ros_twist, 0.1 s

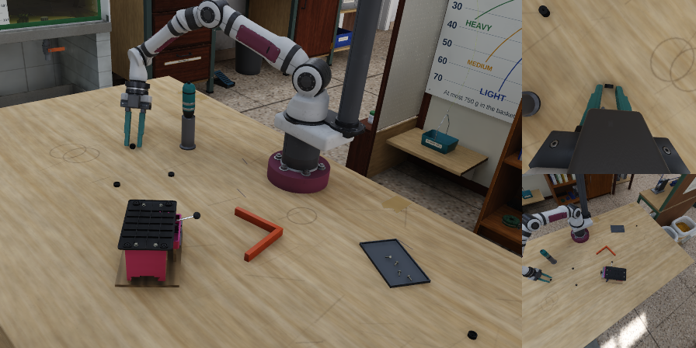R 273 -398 15, 30 29 -91, 71 -70 0, 25. Camera 973 785 699, -63 -60 -49, -72 68 9

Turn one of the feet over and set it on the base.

twist: {linear: {x: 0.008, y: 0.009, z: 0.006}, angular: {x: -0.43, y: 0.46, z: 0.00}}
gripper: {position: 0.025}
